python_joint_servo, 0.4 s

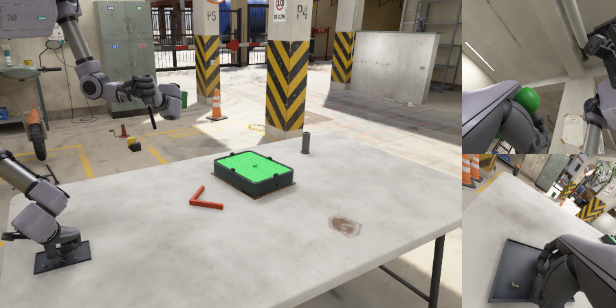R joints -1 11 60 50 -76 -122, 254 -275 1, 0 0 -100, -19 98 0, 2, tips 16 34 108, 22 58 109, 5 44 75, -11 40 66, -27 38 59. L joints 11 -1 80 126 -103 -26, 359 14 464, -72 -68 16, -54 39 -75, 0, tips 15 -22 123, 19 -28 114, 5 -43 76, -11 -39 75, -27 -36 73. Torso joints 685. Base. Camera 883 -973 641, -17 92 -37, 98 18 -1
right.servo_j([-0.015, 0.200, 1.039, 0.866, -1.321, -2.135])
right.gripper.move(0.002)
right.move_thumb(0.016, 0.034, 0.108)
right.move_index(0.022, 0.058, 0.109)
right.move_middle(0.005, 0.044, 0.075)
right.move_ring(-0.011, 0.040, 0.066)
right.move_little(-0.027, 0.038, 0.059)
left.servo_j([0.201, -0.019, 1.399, 2.200, -1.803, -0.450])
left.gripper.move(0.000)
left.move_thumb(0.015, -0.022, 0.123)
left.move_index(0.019, -0.028, 0.114)
left.move_middle(0.005, -0.043, 0.076)
left.move_ring(-0.011, -0.039, 0.075)
left.move_little(-0.027, -0.036, 0.073)
torso.move(0.685)
base.move(0.000, 0.000, 0.000)

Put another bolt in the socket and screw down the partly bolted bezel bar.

right.servo_j([0.002, 0.193, 1.022, 0.858, -1.319, -2.135])
right.gripper.move(0.003)
right.move_thumb(0.015, 0.033, 0.110)
right.move_index(0.022, 0.059, 0.109)
right.move_middle(0.005, 0.044, 0.074)
right.move_ring(-0.012, 0.040, 0.066)
left.servo_j([0.202, -0.018, 1.402, 2.198, -1.804, -0.451])
left.move_thumb(0.020, -0.040, 0.120)
left.move_index(0.018, -0.013, 0.101)
left.move_middle(0.005, -0.042, 0.073)
left.move_ring(-0.011, -0.041, 0.066)
left.move_little(-0.027, -0.037, 0.059)
